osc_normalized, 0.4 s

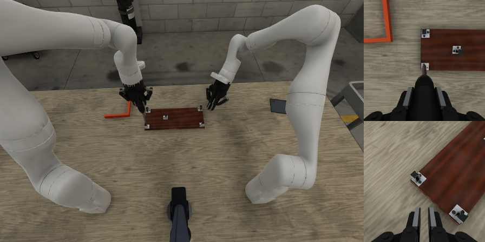R 473 -187 81, -45 39 -80, 73 68 -8, 10. L 415 151 208, 5 0 -100, 0 -100 0, 28. Camera -90 -4 813, 55 -3 -84, -5 -100 0

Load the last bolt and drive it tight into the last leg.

[0.090, -0.590, -0.009, -0.220, -0.158, -0.103, 0.77, 0.000, 0.000, 0.000, 0.000, 0.000, 0.000, 0.99]
